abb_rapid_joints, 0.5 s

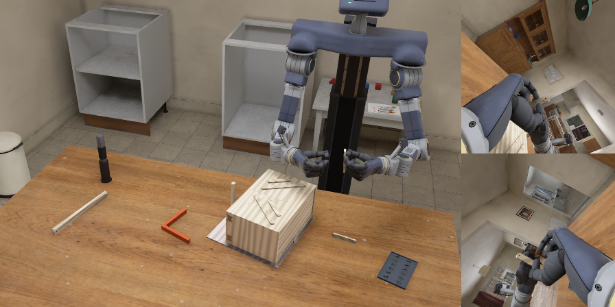R joints 14 24 -20 79 104 -44 14, 583 -12 334, 0 96 28, 100 0 0, 12, tips 17 28 106, 17 66 108, 6 43 74, -10 41 66, -21 39 59. L joints 34 32 -47 82 115 -38 16, 582 29 355, -1 -97 25, -100 1 0, 4, tips 18 -33 106, 18 -59 108, 6 -45 63, -10 -43 56, -22 -42 51. Torso joints 603. Base. Camera 2016 47 1230, -81 -23 -53, -28 96 2
T_ROB_R: MoveAbsJ [13.7,24.0,-20.1,79.4,104.0,-44.5,14.1], vmax, fine, tool0;
T_ROB_R: g_MoveTo 11.6;
T_ROB_R: Set_thumb [17.2,27.8,106.2];
T_ROB_R: Set_index [17.4,65.7,107.7];
T_ROB_R: Set_middle [6.5,43.2,73.7];
T_ROB_R: Set_ring [-9.6,40.6,65.8];
T_ROB_R: Set_little [-21.2,39.0,59.3];
T_ROB_L: MoveAbsJ [34.5,31.7,-47.5,82.2,114.9,-37.7,16.2], vmax, fine, tool0;
T_ROB_L: g_MoveTo 3.8;
T_ROB_L: Set_thumb [18.5,-33.0,106.4];
T_ROB_L: Set_index [18.5,-58.8,107.8];
T_ROB_L: Set_middle [6.5,-44.7,62.8];
T_ROB_L: Set_ring [-9.7,-43.1,55.7];
T_ROB_L: Set_little [-21.8,-41.7,50.7];
Set_torso [602.8];
Set_base [0.0,0.0,0.0];

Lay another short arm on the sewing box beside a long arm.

T_ROB_R: MoveAbsJ [13.6,24.1,-20.2,79.5,104.0,-44.5,14.4], vmax, fine, tool0;
T_ROB_R: g_MoveTo 12.0;
T_ROB_R: Set_thumb [17.3,27.3,106.4];
T_ROB_R: Set_index [17.1,66.3,108.1];
T_ROB_R: Set_middle [5.7,43.1,73.7];
T_ROB_R: Set_little [-21.2,39.0,59.0];
T_ROB_L: MoveAbsJ [33.8,30.7,-47.1,83.0,114.9,-35.6,16.2], vmax, fine, tool0;
T_ROB_L: g_MoveTo 0.0;
T_ROB_L: Set_thumb [18.8,-41.2,101.5];
T_ROB_L: Set_index [20.3,-50.1,102.9];
T_ROB_L: Set_middle [6.5,-43.9,63.3];
T_ROB_L: Set_ring [-9.8,-43.4,55.6];
T_ROB_L: Set_little [-21.4,-41.7,50.6];
Set_base [0.1,-0.1,0.0];
